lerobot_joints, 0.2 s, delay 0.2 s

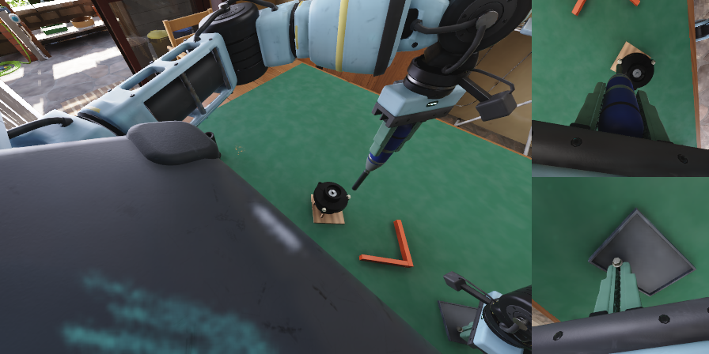R joints 84 50 -83 109 -121 94 -30, 440 -301 22, -1 -26 -96, 100 -1 -1, 4. L joints 119 21 -79 88 -84 100 -52, 514 68 292, -3 -5 -100, -87 49 0, 37. Torso joints 428. Head 45 55. Camera 154 51 567, 41 41 -82, 71 -71 0
{"right_j1.pos": 84.0, "right_j2.pos": 50.4, "right_j3.pos": -83.4, "right_j4.pos": 108.6, "right_j5.pos": -121.4, "right_j6.pos": 94.0, "right_j7.pos": -30.2, "right_grip.pos": 3, "left_j1.pos": 118.6, "left_j2.pos": 21.1, "left_j3.pos": -79.4, "left_j4.pos": 87.7, "left_j5.pos": -83.5, "left_j6.pos": 100.4, "left_j7.pos": -51.7, "left_grip.pos": 33, "t1.pos": 428.3, "pan.pos": 44.9, "tilt.pos": 54.9}

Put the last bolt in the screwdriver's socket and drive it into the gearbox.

{"right_j1.pos": 86.4, "right_j2.pos": 49.0, "right_j3.pos": -80.6, "right_j4.pos": 110.9, "right_j5.pos": -117.1, "right_j6.pos": 96.9, "right_j7.pos": -28.7, "right_grip.pos": 0, "left_j1.pos": 118.7, "left_j2.pos": 21.1, "left_j3.pos": -79.3, "left_j4.pos": 87.7, "left_j5.pos": -83.4, "left_j6.pos": 100.5, "left_j7.pos": -51.7, "left_grip.pos": 24, "t1.pos": 428.5, "pan.pos": 44.9, "tilt.pos": 54.9}
